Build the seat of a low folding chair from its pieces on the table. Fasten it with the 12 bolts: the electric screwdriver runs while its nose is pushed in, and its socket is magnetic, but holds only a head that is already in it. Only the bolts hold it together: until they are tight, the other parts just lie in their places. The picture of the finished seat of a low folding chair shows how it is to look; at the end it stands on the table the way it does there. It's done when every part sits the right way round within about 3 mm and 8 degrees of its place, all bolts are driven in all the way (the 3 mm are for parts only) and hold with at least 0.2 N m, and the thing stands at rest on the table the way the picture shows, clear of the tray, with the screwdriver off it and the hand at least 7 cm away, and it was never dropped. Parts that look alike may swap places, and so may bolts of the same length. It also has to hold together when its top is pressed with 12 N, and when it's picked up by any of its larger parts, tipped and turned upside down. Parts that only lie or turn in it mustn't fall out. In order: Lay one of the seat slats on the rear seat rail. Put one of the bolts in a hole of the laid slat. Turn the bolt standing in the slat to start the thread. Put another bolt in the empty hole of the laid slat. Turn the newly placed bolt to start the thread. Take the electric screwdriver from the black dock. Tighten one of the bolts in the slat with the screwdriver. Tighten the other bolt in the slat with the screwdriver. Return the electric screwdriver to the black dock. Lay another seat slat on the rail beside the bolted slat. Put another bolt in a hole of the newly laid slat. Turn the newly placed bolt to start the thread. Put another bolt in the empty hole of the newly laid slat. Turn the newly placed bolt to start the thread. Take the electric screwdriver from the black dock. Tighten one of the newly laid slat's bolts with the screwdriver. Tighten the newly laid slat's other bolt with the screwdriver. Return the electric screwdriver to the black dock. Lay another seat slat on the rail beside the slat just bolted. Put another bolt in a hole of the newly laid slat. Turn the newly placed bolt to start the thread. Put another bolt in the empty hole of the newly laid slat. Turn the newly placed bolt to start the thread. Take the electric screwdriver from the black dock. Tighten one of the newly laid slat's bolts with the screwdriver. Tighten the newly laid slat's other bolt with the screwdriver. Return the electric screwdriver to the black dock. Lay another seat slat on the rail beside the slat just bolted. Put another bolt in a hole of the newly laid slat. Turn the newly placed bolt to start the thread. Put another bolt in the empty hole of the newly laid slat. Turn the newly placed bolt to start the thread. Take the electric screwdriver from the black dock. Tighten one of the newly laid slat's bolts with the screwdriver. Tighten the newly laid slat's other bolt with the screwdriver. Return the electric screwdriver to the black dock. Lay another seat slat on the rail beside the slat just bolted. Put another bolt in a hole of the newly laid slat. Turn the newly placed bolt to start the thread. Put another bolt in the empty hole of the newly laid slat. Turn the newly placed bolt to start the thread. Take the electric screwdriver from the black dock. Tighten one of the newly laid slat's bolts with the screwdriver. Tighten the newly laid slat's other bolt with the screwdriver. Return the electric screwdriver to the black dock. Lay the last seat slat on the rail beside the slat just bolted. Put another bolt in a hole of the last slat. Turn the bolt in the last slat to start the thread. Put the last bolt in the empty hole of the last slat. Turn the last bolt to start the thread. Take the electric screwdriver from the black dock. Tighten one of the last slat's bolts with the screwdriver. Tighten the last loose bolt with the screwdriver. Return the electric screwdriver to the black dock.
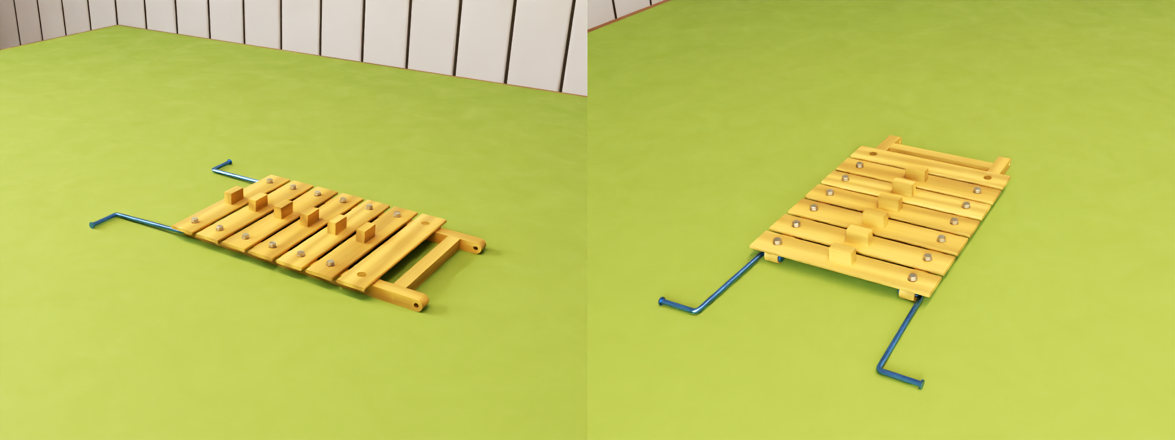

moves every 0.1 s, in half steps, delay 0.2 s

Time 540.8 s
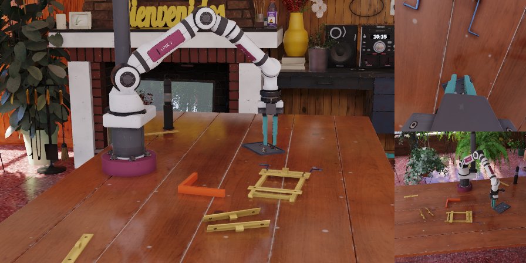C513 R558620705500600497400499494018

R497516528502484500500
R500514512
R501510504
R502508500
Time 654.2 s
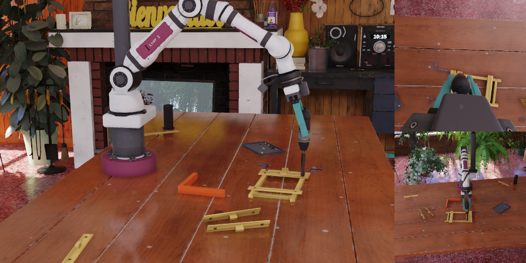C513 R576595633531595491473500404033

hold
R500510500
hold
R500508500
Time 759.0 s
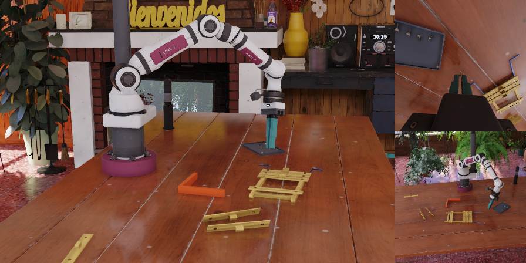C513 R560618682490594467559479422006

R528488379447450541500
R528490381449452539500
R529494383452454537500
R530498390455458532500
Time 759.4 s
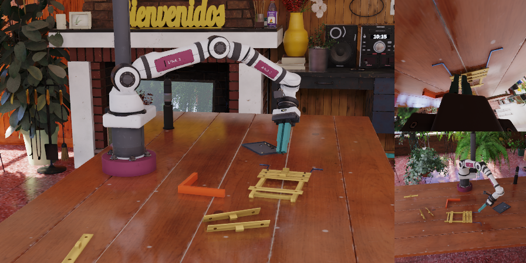C513 R566615656482571432588480456006

R526498397462462529500
R523504413469470522500
R519512432477478516500
R513518456486486509500
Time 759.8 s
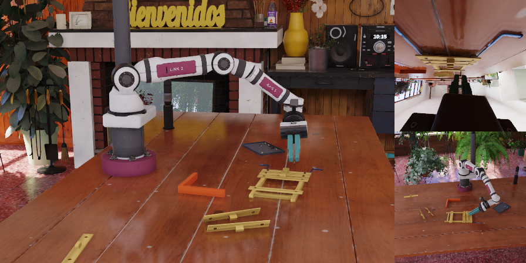C513 R572614634491545411599494487006

R507520473493492505500
R506518489
R502516498
R500512500
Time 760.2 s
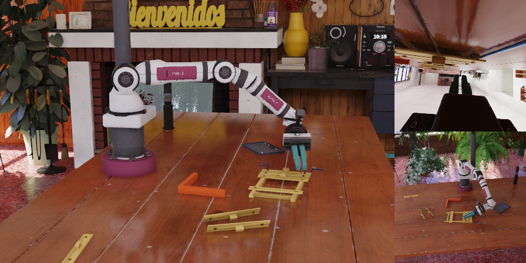C513 R574617625496537407600499495006

R500506500
hold
hold
hold
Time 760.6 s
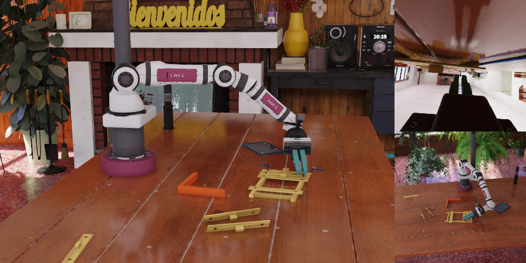C513 R574619625496537407600499496006

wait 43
R500502500
R502502502
R502504502
R502506502
R500508500
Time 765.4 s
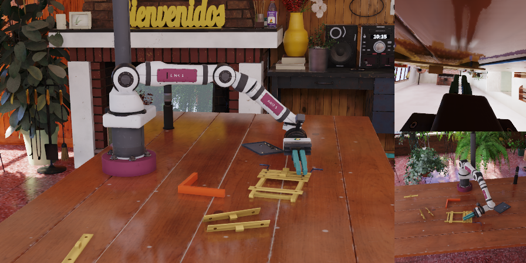C513 R574620625496537407600499496006

R500510500
R500510500
R500508500
R500506500
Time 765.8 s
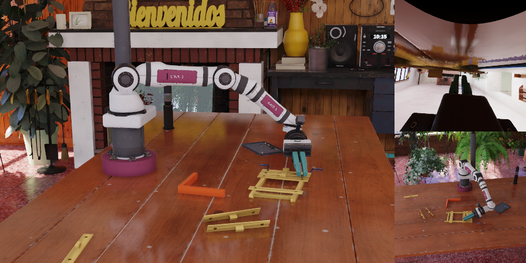C513 R575622626496537407600499496006

R500506500
hold
R500504500
hold
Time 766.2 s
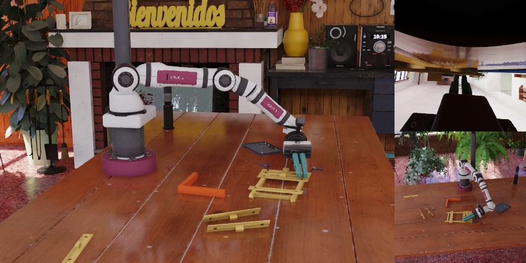C513 R575622626496536407600499496006

hold
hold
hold
hold
hold
hold
R500502500
hold
R500504500
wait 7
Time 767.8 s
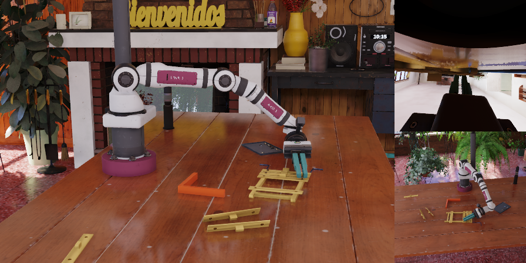C513 R575622626496536407600499496006

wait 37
R500504500502500500510
R500502500
hold
R500500500500500500500
R500500500
hold
hold
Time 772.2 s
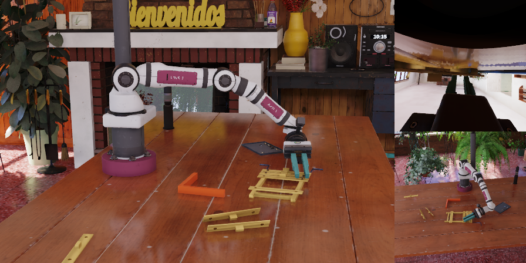C513 R575622626496536407600499495016

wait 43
R500498500
R500494500
R500488500
R500486500502498500500
R500486498509496504500
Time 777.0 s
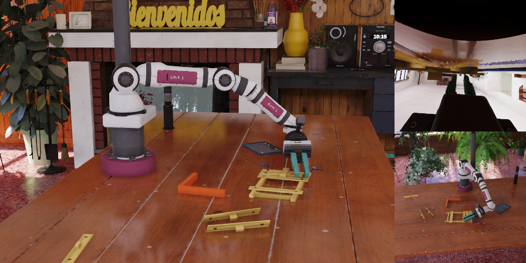C513 R575621626496536407600499496016

R500488498519490508504
R503494496533482511500
R504498499548476516500
R504504501563468521500
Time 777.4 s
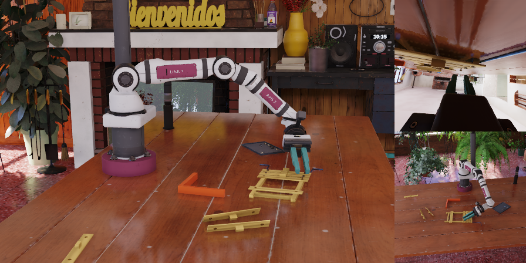C513 R575619625500545411600503502016

R500508502571464524500
R497508504573462525500
R499504506573462525500
R499502504569464522500
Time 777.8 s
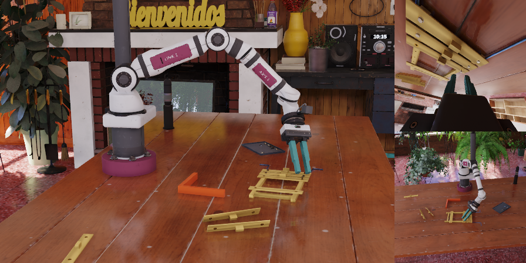C513 R575621625508584447594512533020

R499500504564468519500
R499502504552472516500
R499508504540478512500
R500510502525488507500
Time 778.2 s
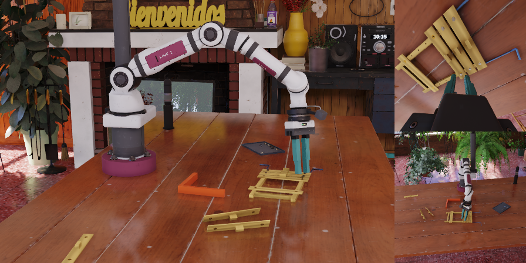C513 R575621626503599490582504558020

R500512500514494503500
R500512500
R498512500
R498508500
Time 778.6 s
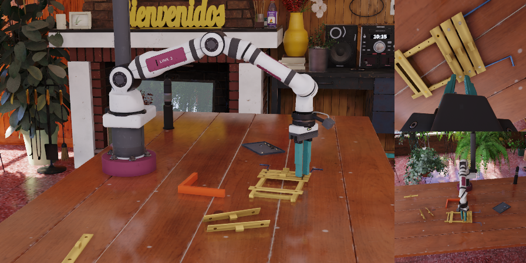C513 R575624626499600503578499563020

R500504500
hold
hold
hold
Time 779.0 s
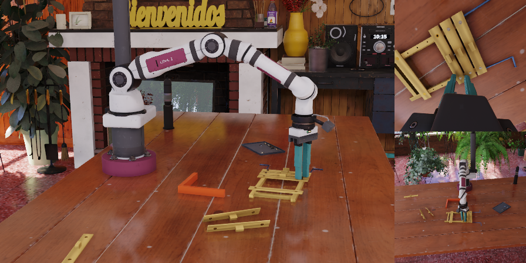C513 R575625626500600502578499563020

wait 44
R500502498500500500493
hold
hold
R500500500500500500495
hold
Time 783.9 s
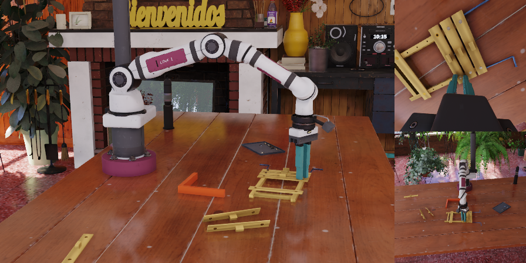C513 R575625626500600503578499563013

R500500500500500500497
hold
hold
R500500500500504500500
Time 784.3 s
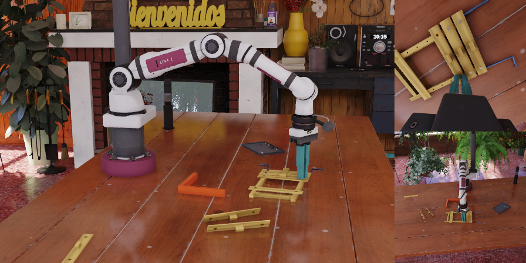C513 R575625626500600503578499563006

R500502500500542500500
R500502500500584500500
R500502500500606500500
R500502500500612500500
R500502500500614500500
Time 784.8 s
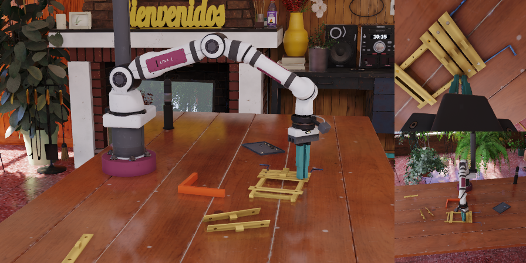C513 R575625626500600503593499537006

R500502500500614500500
R500502500500612502500
R500502500500612502500
R500502500500614500500
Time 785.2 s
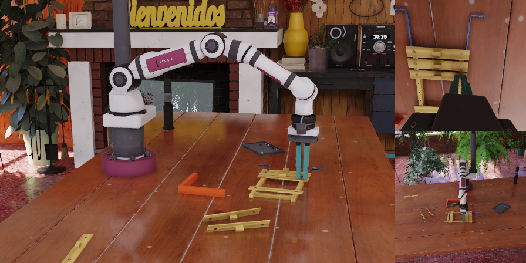C513 R574625625502600502585499447006

R500502500500612500500
R500502498500612500500
R500502498500612500500
R500502498500614500500
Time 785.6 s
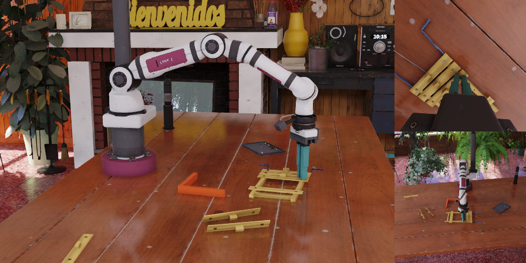C513 R573625626502600500518500402006

R500502500500608500500
R500502500500570500500
R498502500500528500500
hold
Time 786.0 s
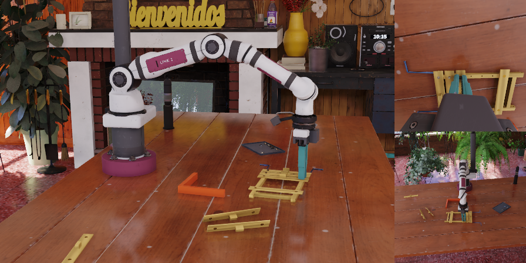C513 R573625627501600499443500418006

hold
hold
R500502500500508500500
R500502500500550500500
R500502500500590500500
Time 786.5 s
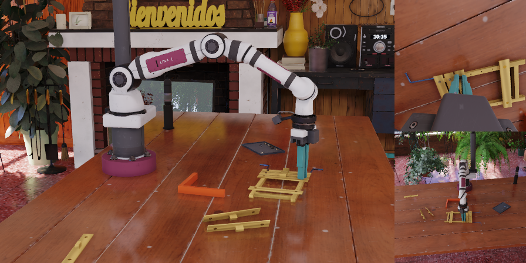C513 R573625627501600499437500422006

R500502500500608500500
R498502500500612500500
R498502500502612500500
R498502500502612502500
